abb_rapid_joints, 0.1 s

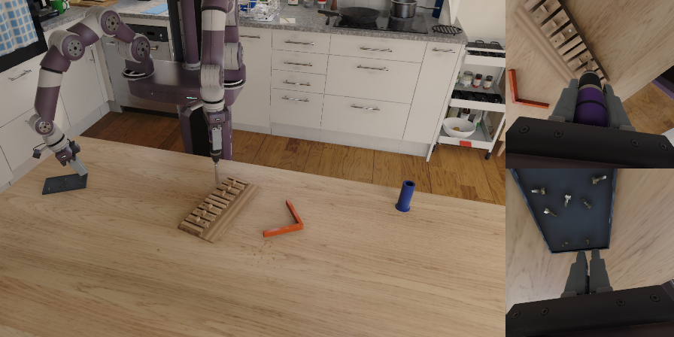R joints 21 41 52 57 14 47 -158, 414 -283 39, -20 27 -94, -82 -58 1, 8. L joints 8 7 33 107 1 32 112, 386 235 217, 1 -1 -100, -86 -52 -1, 36. Torso joints 730. Base. Camera 1396 602 876, -79 -19 -58, -23 97 0
T_ROB_R: MoveAbsJ [21.3,41.5,51.8,57.1,14.3,47.5,-157.9], vmax, fine, tool0;
T_ROB_R: g_MoveTo 8.4;
T_ROB_L: MoveAbsJ [8.5,7.1,33.2,106.7,1.0,32.5,111.9], vmax, fine, tool0;
T_ROB_L: g_MoveTo 35.6;
Set_torso [729.6];
Set_base [0.0,0.0,0.0];

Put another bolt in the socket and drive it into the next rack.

T_ROB_R: g_MoveTo 9.2;
T_ROB_L: MoveAbsJ [8.9,7.0,33.3,106.9,0.9,32.2,111.5], vmax, fine, tool0;
T_ROB_L: g_MoveTo 25.6;
Set_base [0.0,-0.1,0.0];
